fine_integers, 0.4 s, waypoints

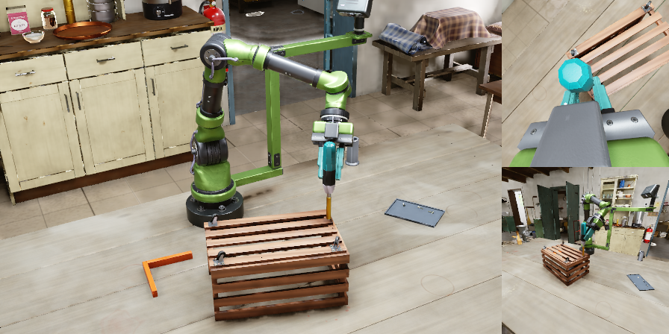R 387 154 273, 48 -38 -79, -62 -78 0, 29. Camera 1514 -548 981, -81 36 -46, 42 90 -4
38663,15394,27308,26352,-9176,8988,2919

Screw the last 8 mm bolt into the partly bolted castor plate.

38673,15337,27024,26350,-9175,9008,0
